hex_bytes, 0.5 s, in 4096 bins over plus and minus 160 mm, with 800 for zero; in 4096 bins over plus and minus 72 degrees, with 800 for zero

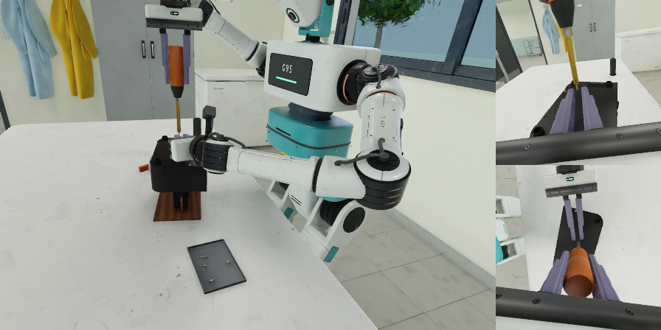R -178 120 785, 0 100 0, -97 0 -23, 36. L -167 280 768, -47 19 86, 88 -1 48, 14. Base. Camera 1257, 3 41 91, 100 -6 0

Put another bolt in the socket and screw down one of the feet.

92EB2E944800800800FF26FD7BD3D486664556FEE9800800800
